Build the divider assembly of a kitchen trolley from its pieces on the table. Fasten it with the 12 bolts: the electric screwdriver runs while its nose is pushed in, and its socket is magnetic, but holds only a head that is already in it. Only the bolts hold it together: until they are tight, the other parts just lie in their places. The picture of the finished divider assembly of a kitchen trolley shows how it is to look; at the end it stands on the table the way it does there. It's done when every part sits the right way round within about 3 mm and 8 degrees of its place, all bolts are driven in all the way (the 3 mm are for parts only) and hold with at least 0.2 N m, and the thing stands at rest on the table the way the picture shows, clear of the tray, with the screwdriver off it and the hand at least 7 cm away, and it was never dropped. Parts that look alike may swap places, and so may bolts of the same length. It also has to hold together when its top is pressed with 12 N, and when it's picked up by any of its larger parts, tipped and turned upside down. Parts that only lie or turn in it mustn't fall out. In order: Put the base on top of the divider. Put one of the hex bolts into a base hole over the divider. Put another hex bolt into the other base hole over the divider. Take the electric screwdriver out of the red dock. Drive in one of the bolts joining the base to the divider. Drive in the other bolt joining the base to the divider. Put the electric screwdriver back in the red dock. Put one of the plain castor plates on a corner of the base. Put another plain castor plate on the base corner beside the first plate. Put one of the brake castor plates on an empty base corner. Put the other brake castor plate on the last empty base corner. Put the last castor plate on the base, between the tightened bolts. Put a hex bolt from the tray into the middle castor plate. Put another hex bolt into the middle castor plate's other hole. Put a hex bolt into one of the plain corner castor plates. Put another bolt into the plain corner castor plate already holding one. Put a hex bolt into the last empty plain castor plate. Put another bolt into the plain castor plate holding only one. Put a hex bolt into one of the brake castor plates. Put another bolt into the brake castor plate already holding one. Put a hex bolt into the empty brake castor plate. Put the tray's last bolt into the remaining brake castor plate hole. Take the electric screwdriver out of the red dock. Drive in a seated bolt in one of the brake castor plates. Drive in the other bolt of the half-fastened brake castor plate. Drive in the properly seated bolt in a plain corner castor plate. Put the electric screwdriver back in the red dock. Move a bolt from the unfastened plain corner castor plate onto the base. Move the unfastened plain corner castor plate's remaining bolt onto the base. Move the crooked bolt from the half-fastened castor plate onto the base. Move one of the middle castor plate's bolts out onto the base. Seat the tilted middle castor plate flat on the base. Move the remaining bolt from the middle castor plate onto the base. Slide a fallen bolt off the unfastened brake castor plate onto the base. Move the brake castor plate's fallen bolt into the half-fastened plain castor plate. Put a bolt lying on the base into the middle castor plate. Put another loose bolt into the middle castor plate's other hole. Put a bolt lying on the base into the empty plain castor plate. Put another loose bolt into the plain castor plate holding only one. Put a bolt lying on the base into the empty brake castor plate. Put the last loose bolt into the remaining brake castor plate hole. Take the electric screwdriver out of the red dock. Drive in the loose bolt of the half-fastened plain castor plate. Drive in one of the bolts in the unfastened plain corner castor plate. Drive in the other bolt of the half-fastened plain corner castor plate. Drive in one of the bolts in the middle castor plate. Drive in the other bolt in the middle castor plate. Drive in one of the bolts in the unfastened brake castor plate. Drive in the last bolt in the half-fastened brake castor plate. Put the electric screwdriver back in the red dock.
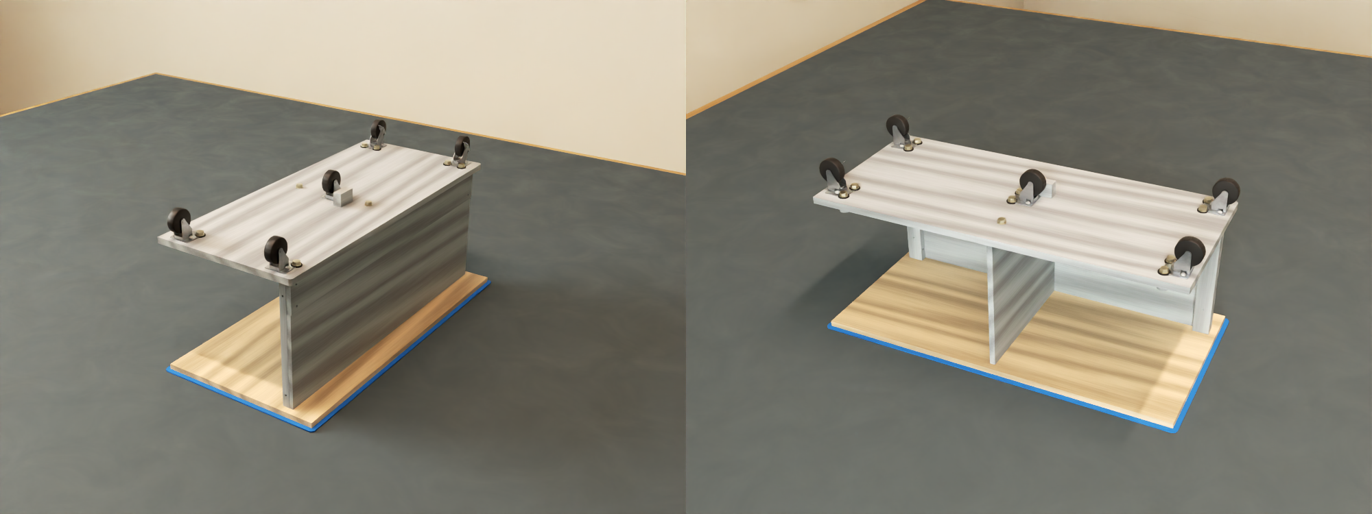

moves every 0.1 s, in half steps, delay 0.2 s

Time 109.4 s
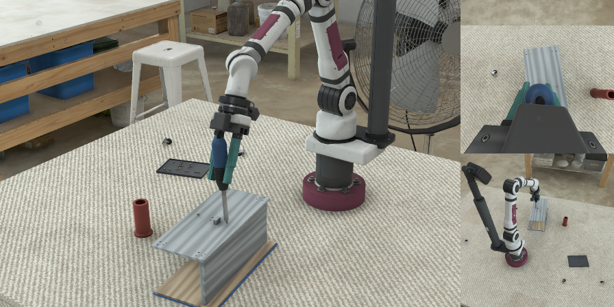C524 R483667582477589460424510564033

R501508502
hold
R503508501
R503508501
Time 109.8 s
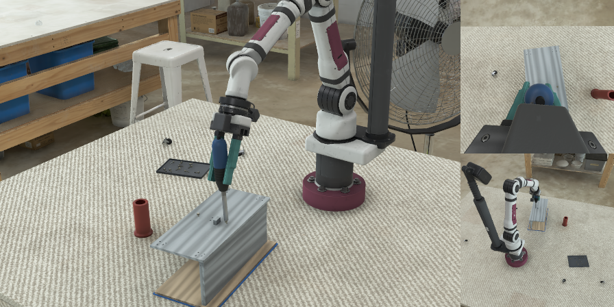C524 R483667582477588459424510564033

hold
hold
hold
R504508500504500500500
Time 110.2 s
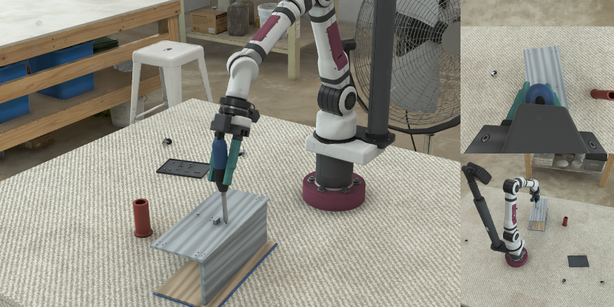C524 R483668582476588459424510564033

R503508498
R505506497507500500500
R505506497507500500500
R505508497507500500500
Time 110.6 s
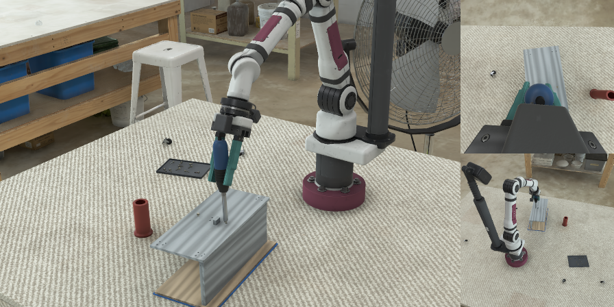C524 R483668581476588460424508564033

R505508497
R505508497504500500500
R505508497507500500500
R505508497
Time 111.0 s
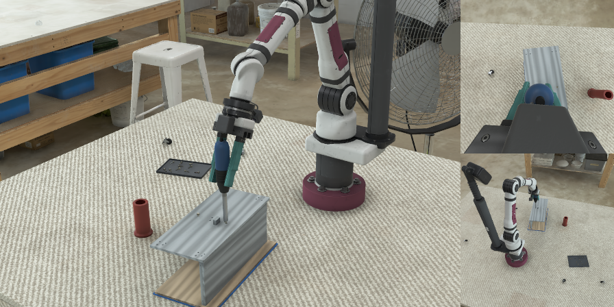C524 R484668581473589463424504565033

R505508497504500500500
R503508498504500500500
hold
R503508501502500496500
